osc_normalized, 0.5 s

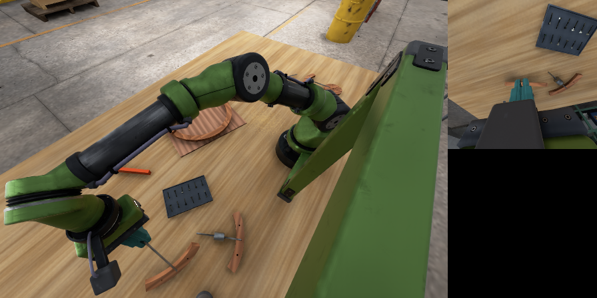R 186 531 128, -17 2 -99, -13 -99 0, 4. Camera 23 444 534, 34 -44 -83, -79 -61 0

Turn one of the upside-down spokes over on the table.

[0.046, -0.242, 0.178, -0.018, -0.070, -0.133, 0.87]
